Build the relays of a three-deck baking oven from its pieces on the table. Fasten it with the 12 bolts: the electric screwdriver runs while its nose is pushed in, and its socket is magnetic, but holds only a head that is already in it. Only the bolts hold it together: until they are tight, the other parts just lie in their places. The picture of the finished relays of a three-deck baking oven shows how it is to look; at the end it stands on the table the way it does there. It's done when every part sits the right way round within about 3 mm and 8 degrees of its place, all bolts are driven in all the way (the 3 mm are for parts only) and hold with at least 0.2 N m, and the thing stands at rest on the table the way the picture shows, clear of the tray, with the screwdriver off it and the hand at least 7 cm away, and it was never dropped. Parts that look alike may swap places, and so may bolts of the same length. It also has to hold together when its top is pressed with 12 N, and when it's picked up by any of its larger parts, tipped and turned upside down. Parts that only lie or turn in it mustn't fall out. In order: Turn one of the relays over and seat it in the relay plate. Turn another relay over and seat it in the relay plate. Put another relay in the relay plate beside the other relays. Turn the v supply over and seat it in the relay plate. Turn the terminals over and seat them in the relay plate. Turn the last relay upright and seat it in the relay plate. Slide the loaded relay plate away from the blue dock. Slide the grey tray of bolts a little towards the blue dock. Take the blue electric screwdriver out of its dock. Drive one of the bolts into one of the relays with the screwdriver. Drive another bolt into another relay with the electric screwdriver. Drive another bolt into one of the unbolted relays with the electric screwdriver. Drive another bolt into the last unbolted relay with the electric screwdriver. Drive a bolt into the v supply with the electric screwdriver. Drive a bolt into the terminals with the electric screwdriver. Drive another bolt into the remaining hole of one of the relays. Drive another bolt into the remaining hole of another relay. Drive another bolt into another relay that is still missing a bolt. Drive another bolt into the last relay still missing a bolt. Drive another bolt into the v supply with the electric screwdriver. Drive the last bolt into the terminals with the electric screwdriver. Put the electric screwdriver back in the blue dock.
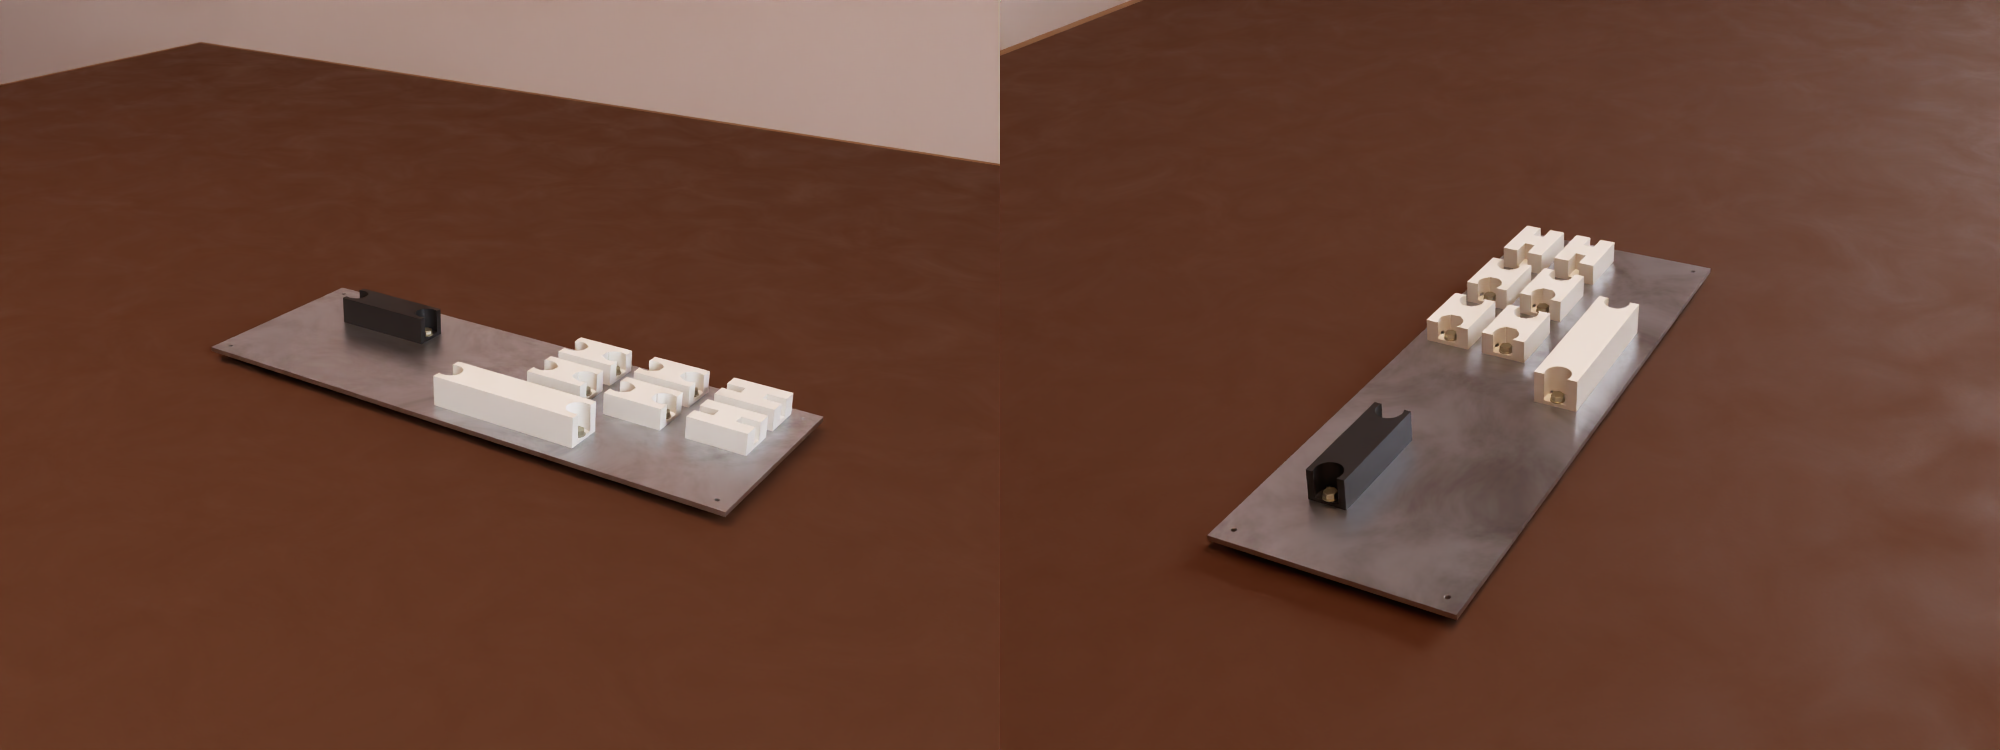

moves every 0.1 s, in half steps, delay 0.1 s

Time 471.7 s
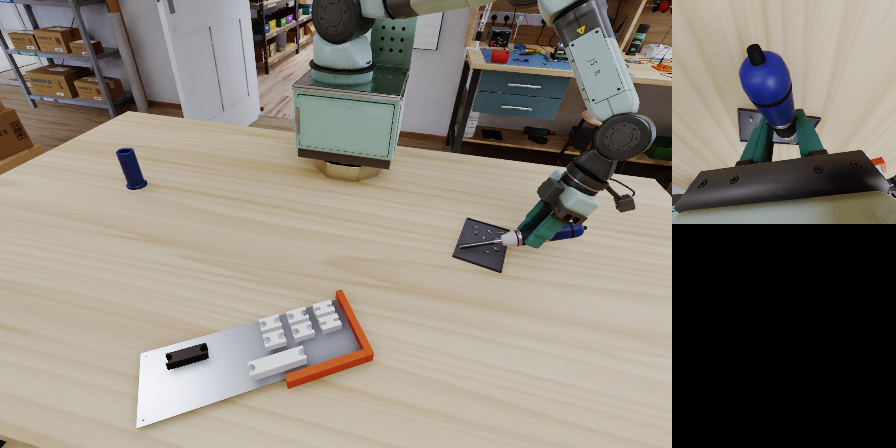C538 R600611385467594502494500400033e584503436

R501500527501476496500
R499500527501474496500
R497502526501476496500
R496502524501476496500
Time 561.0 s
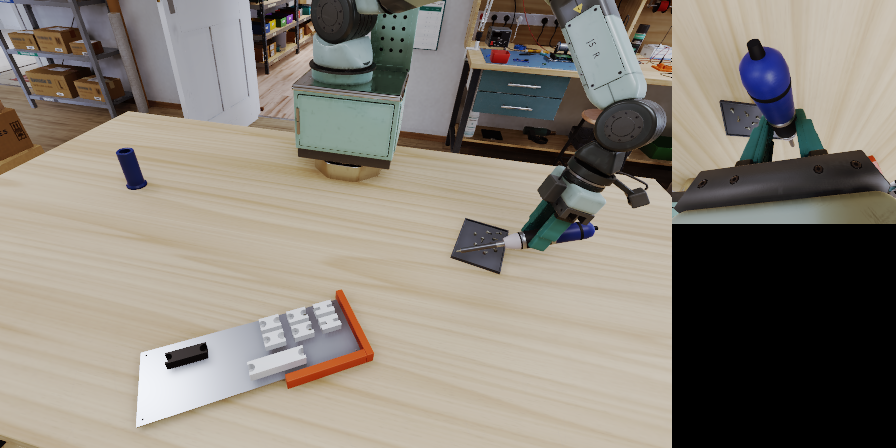C538 R594603373478597503488500401033e574494425

R425466444497504474500
R423468446497504474500
R422468448497504474500
R420468449495502474500
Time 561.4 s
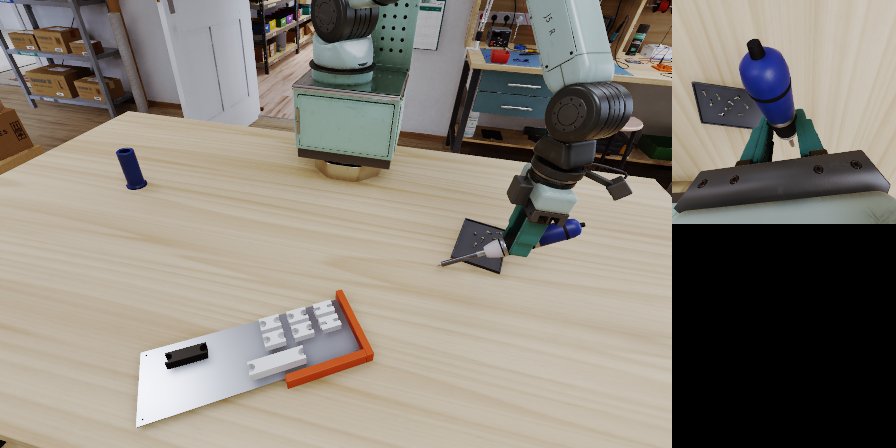C538 R578597362497600501486500401033e557482416

R419470451495502474500
R417470452497504472500
R413472455497504472500
R411472460495502472500
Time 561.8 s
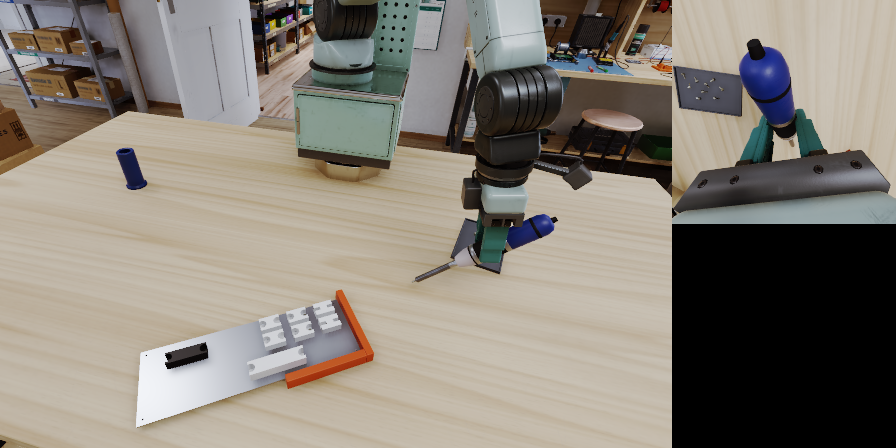C538 R560591351517599498484500401033e534475408

R410474466495502472500
R407476469495504472500
R405478471497504472500
R409478477497502472500
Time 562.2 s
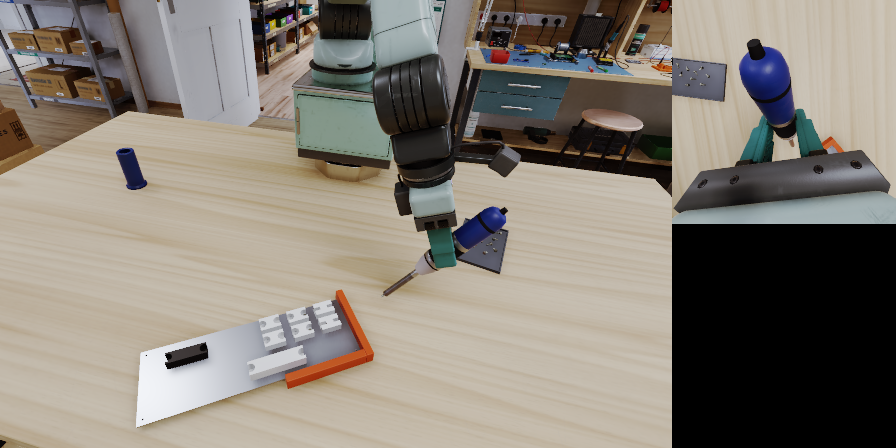C538 R540585343537593493482500402033e508473404

R404480480495502472500
R398482484495504472500
R402484491495504472500
R404486497495502472500e399532519
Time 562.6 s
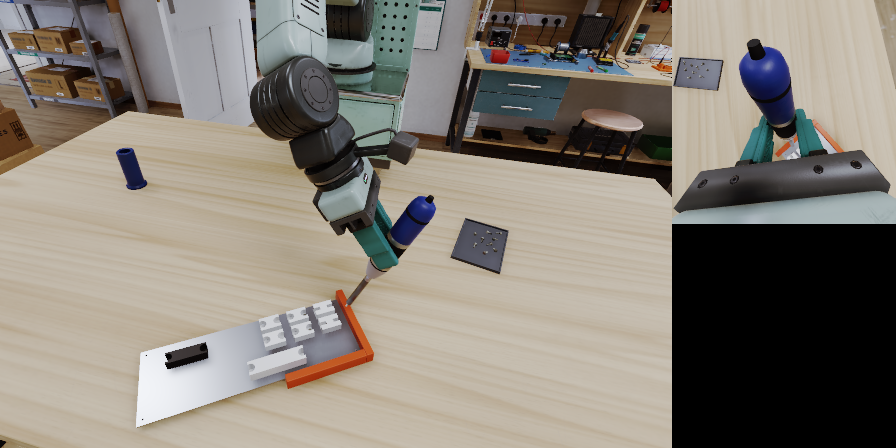C538 R519581338555583489480500402033e484477404

R400488496493504473500
R401490493493504473500
R400492496495502472500
R408498498495502474500
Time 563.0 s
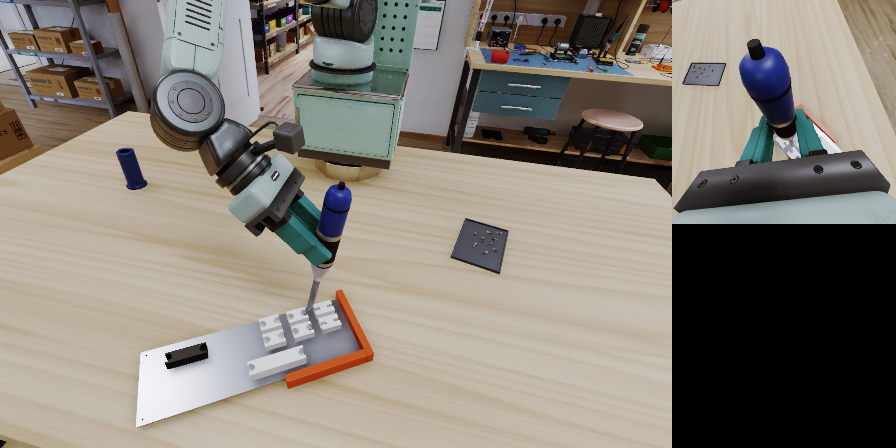C538 R498579337570569484478500403033e464486408

R434512499495502483500
R458520499497502488500
R484512500
hold
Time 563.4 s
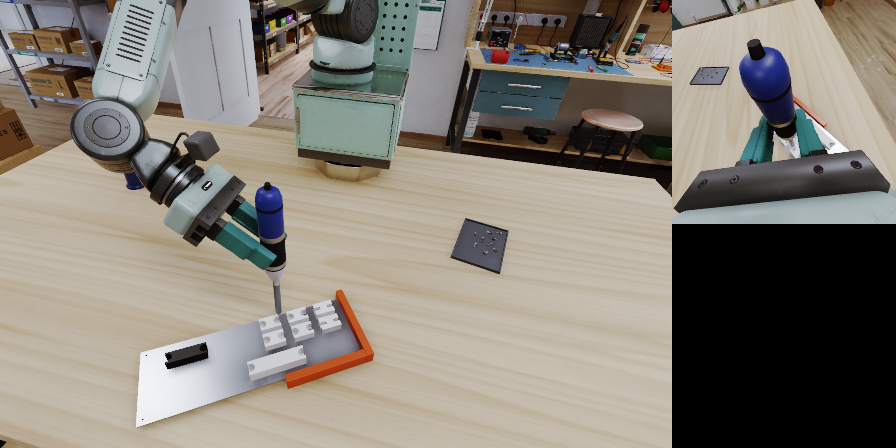C538 R483580336580558481477500403033e453497410

R500498500
hold
hold
hold
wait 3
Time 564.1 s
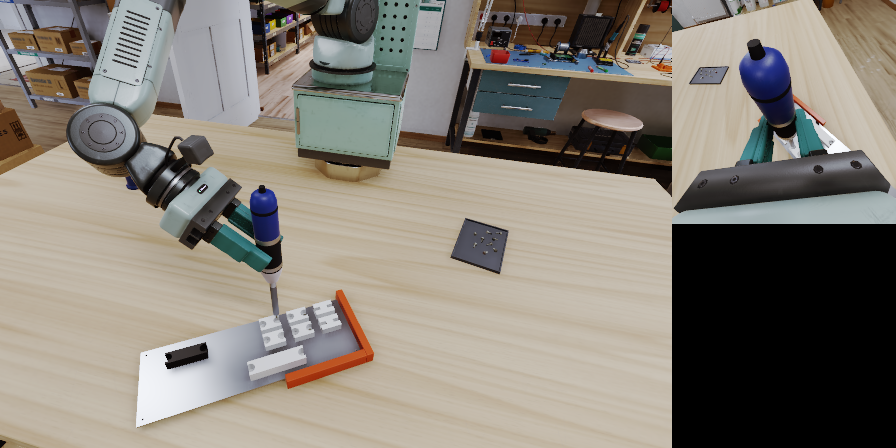C538 R482581336580557481476500403033e453498410

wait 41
R500500500
R500502500
R500506500
R500508500
R500510500
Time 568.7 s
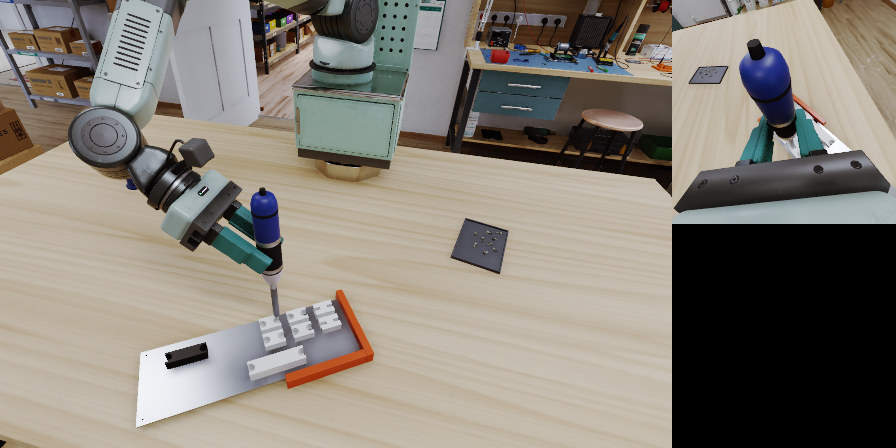C538 R482582336580557481476500403033e453498410

R500510500
R500510500
R498508501
R498504501
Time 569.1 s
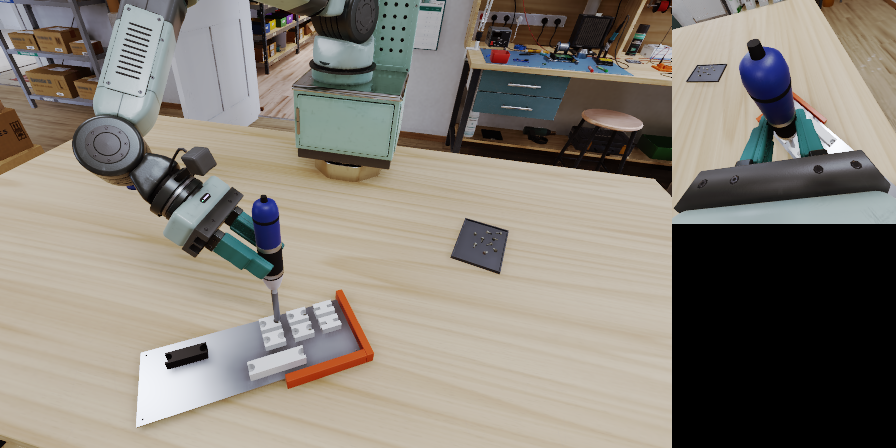C538 R482585336580557481476500403033e452500409

R500502500
R500504500
R500506500
R498504501
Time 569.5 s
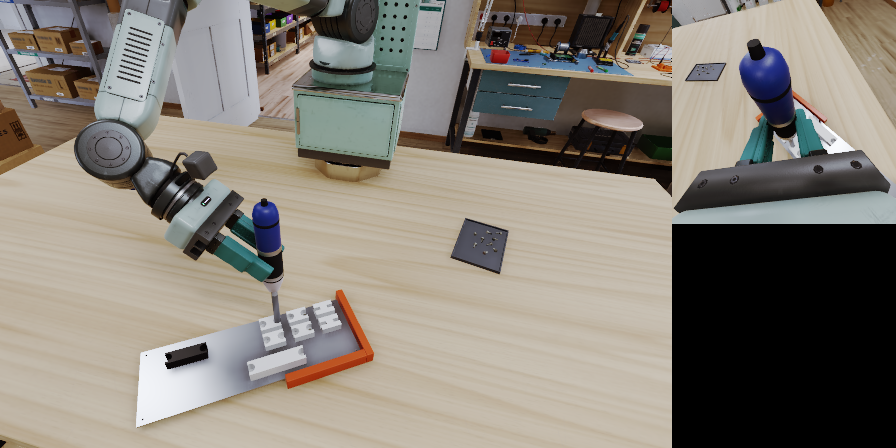C538 R482586337580557481476500403033e452501409

R500502500
hold
hold
hold
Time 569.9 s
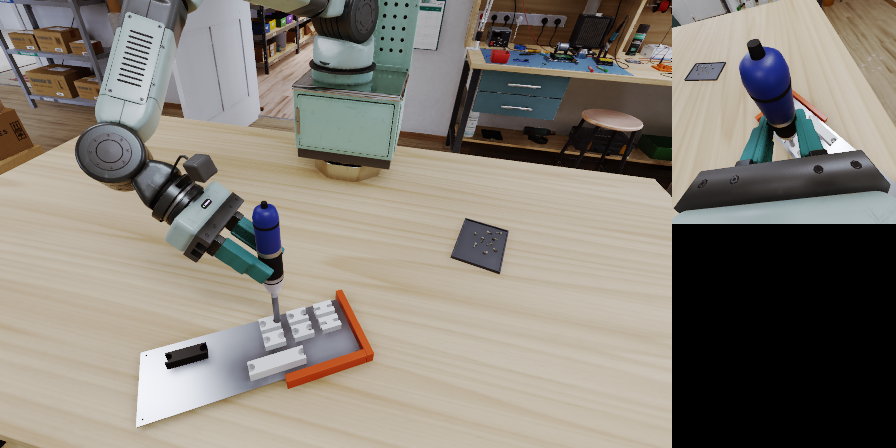C538 R482586337580557481476500403033e452502409

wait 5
R500500500
R500504500
R500506500
R500508500
R500508500
R500508500
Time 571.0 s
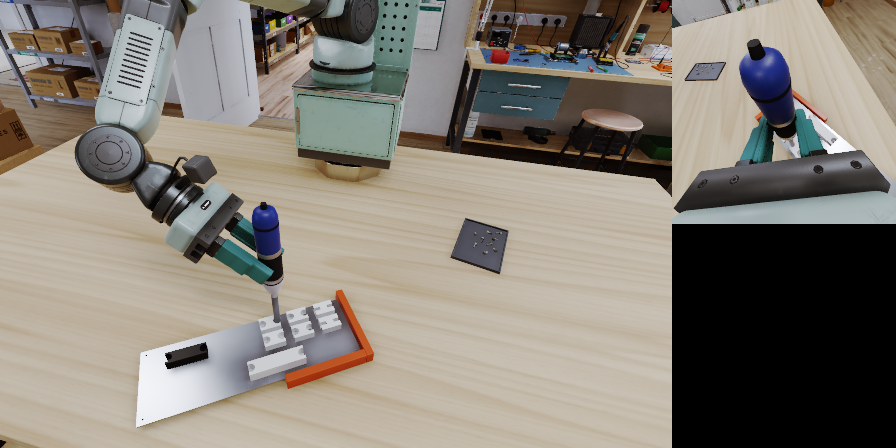C538 R482587336580557481477501403033e452502409

R500508500
hold
hold
R501508502
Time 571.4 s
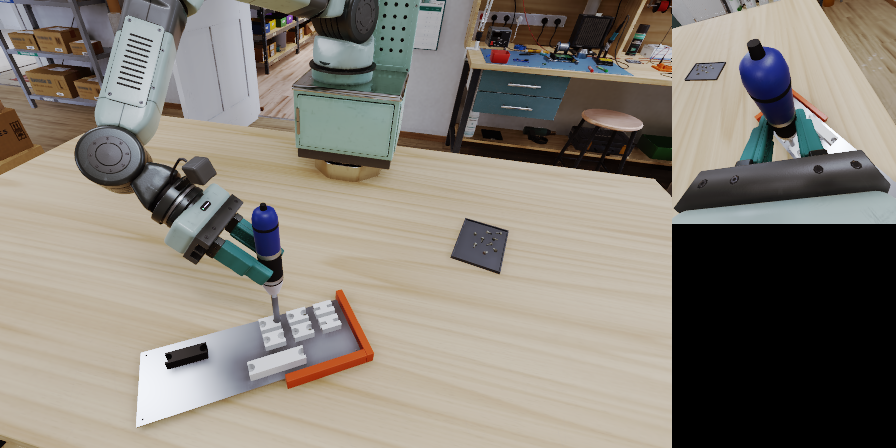C538 R482587336580557481477501403033e452502409

hold
hold
hold
R500508500
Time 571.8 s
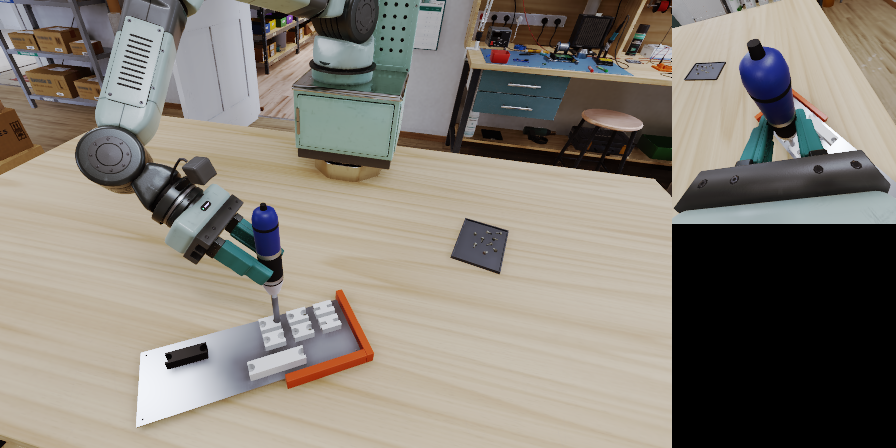C538 R482587337580557481477501403033e452502409

hold
hold
hold
R500508500
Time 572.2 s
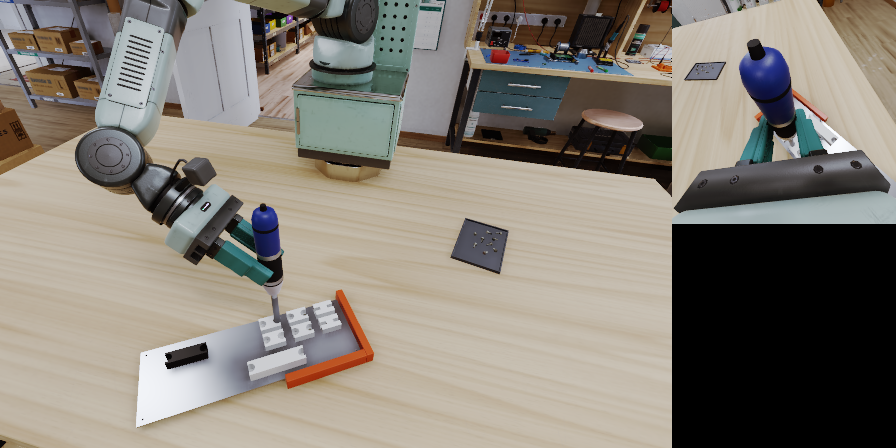C538 R482587336580557481477501403033e452503409

hold
hold
hold
hold
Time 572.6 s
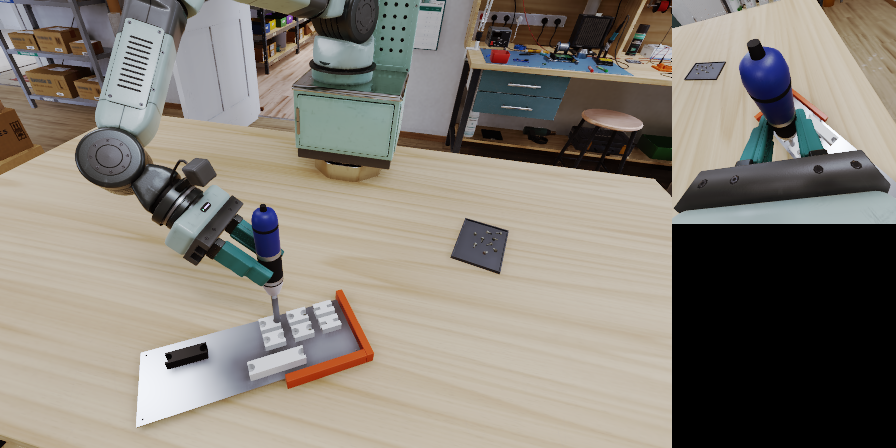C538 R482588336580557481477501403033e452503409

R500508500
hold
hold
R500508500
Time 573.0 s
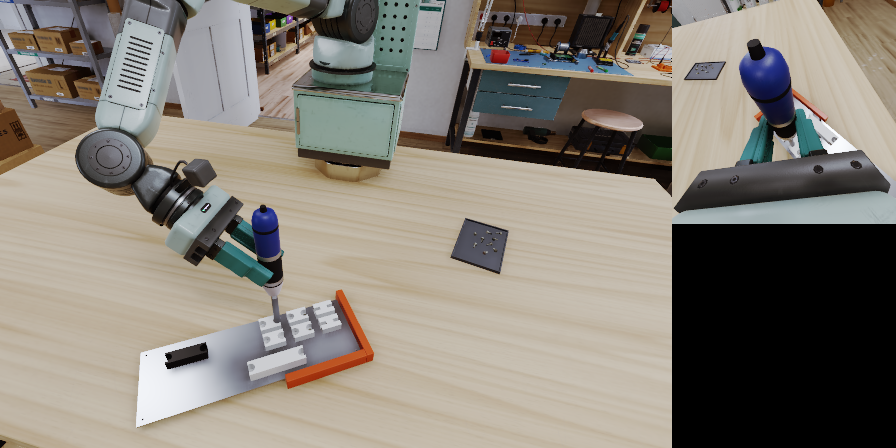C538 R482588336580557481477501403033e452503408

hold
hold
hold
R500508500
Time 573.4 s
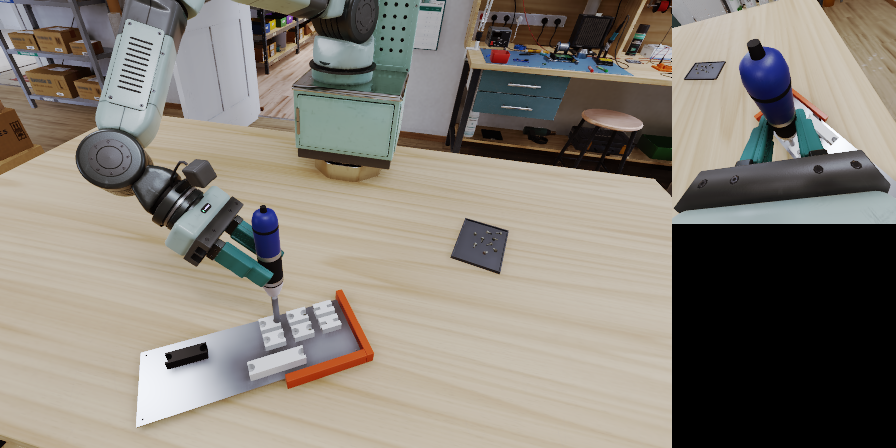C538 R482588336580557481477501403033e452503408

hold
hold
hold
hold
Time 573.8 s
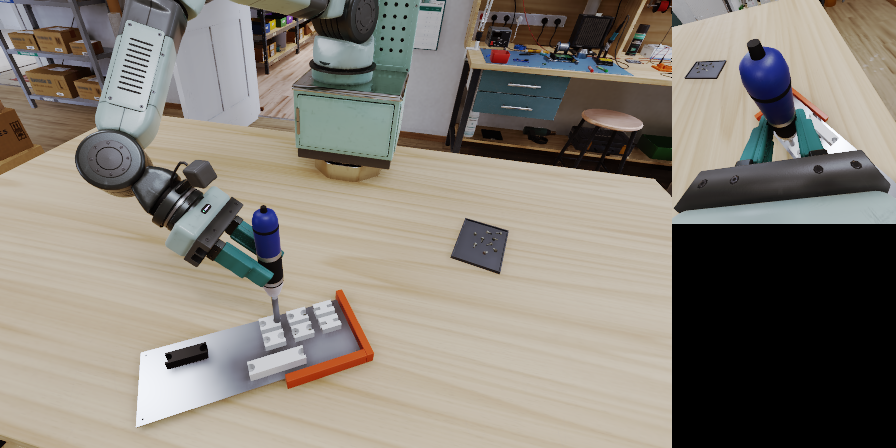C538 R482588337580557482478501403033e452504408

R500506500
hold
hold
hold
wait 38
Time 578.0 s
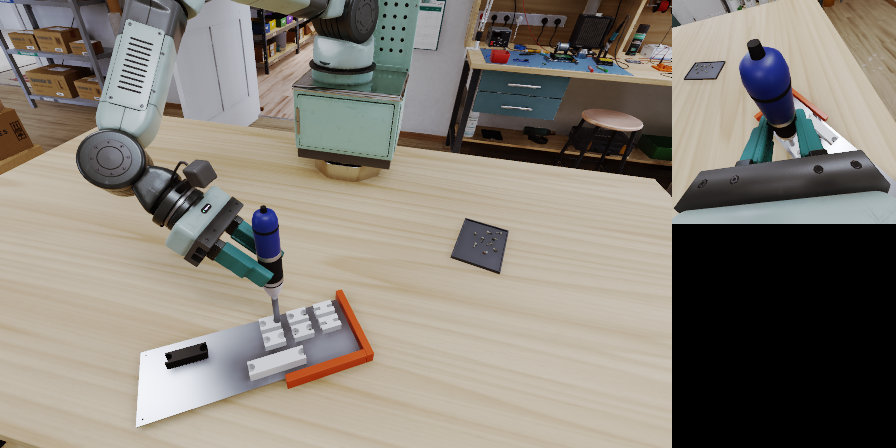C538 R482588336580557481477501403033e452503408

hold
hold
hold
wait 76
R502504501499500502500
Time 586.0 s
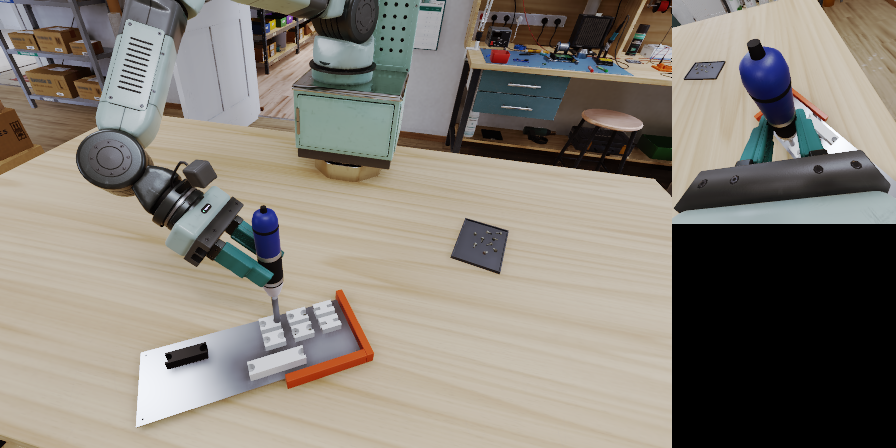C538 R482588336580557481477501403033e452503408

R507498502498500507500
R518496506494500516500
R527502509490500525500
R534506512487500530500
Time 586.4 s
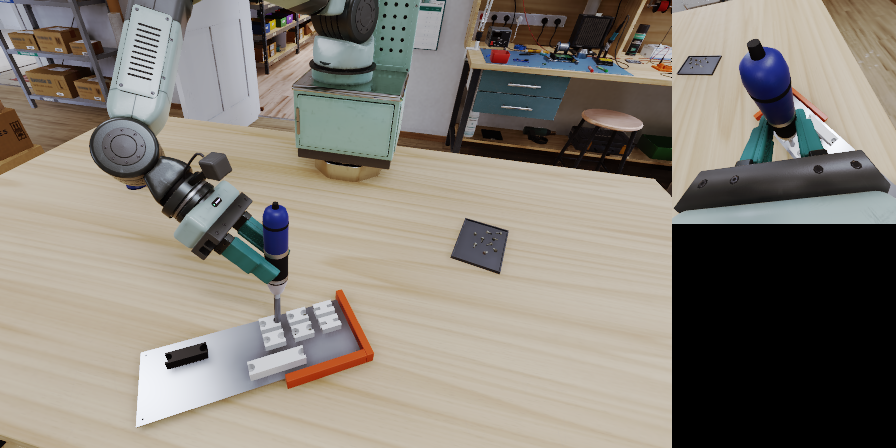C538 R485588337575563479477496403033e453498409

R535508515488500532500
R537510515488500532500
R535512514487500530500
R532510512490498525500
